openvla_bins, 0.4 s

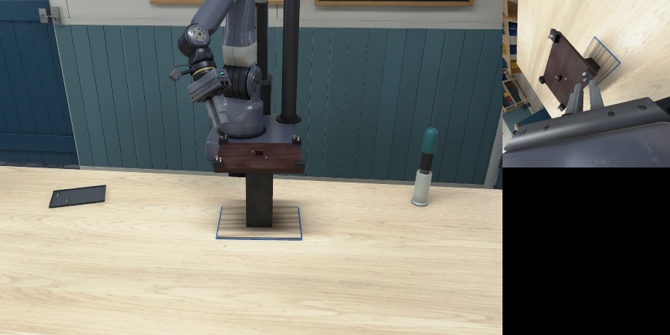R -79 -118 1192, 31 94 -10, -70 30 65, 14. Base. Camera 649, -1 -90 -43

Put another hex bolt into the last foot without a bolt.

80 145 140 137 184 112 33 128 128 128
